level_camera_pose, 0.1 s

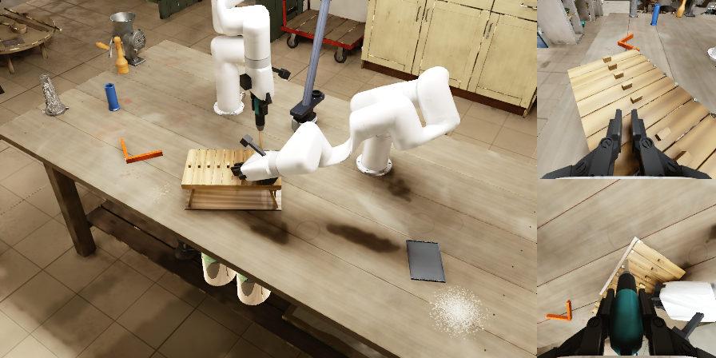R -24 833 1313, 3 100 2, 52 1 -85, 31. L -85 986 1189, -75 49 45, 51 0 86, 12. Camera 1126, 0 65 76, 100 0 0
R494708578503600502552501415031 L479747547425549545551500586012

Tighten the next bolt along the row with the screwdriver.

R494710579502600503552502415000 L479748547425550544551499586012
